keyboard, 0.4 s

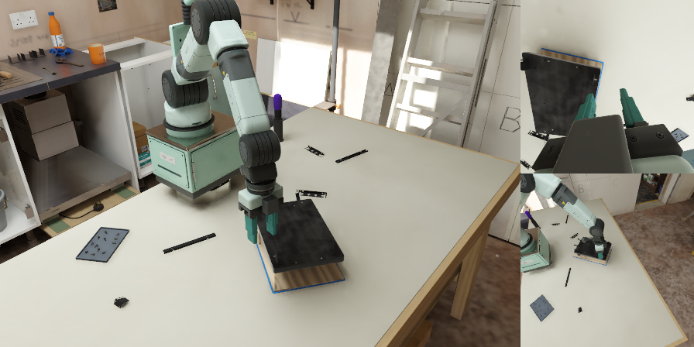R -17 666 877, -1 100 -1, -81 -1 -58, 46. Camera 838, -2 50 87, 100 3 0

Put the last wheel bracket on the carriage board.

> a89 f14 s12 k2 q11 j2
